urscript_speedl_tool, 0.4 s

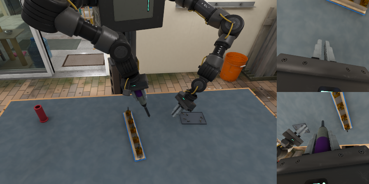R 19 522 589, 30 95 12, -95 30 4, 31. L 206 685 637, -52 83 -21, -35 2 94, 9. Camera 777, 1 64 77, 100 -1 0

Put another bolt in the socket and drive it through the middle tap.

speedl(in_tool([-0.023, 0.064, -0.015, -0.26, 0.22, 1.27]), a=5) # right
rq_move(254) # right
speedl(in_tool([-0.201, -0.022, -0.065, -0.06, -1.06, 0.11]), a=5) # left
rq_move(233) # left
